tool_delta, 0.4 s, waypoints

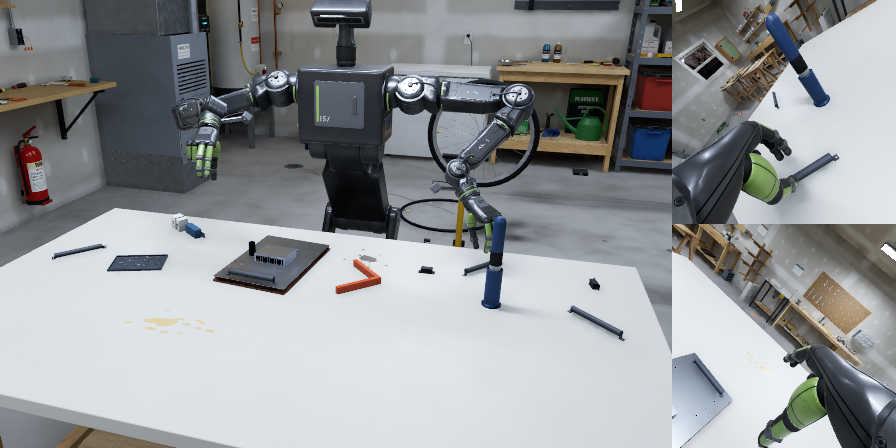R -340 451 1531, -1 94 -34, -2 -34 -94, 96, tips 15 -12 123, 23 106 124, 6 106 125, -10 40 66, -21 39 60. L 407 646 1504, 8 99 -14, -53 17 83, 29, tips 15 -25 124, 23 -69 126, 6 -69 125, -10 -41 65, -21 -39 59. Base. Camera 1476, 0 36 93, 100 0 0

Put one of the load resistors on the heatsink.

R500500500500500500500t500500500i499500500r500500500l500500500 L499501502500499500501t500501500i500500500m500500500r500501501l500500501
